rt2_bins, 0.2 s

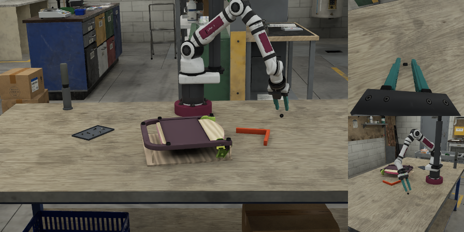R 93 385 46, -52 23 -82, 41 91 0, 30. Camera 2108 45 635, -95 -6 -29, -5 100 -3

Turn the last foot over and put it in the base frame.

0 127 129 128 116 102 129 159
